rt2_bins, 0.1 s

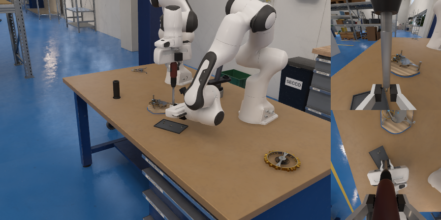R 461 178 293, -1 6 -100, -100 0 1, 35. L 459 191 100, 17 -98 -11, -99 -17 0, 14. Camera 1313 1358 713, -52 -76 -40, -83 56 2

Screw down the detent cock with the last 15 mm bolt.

0 128 128 128 128 128 128 255 128 128 128 128 128 128 211
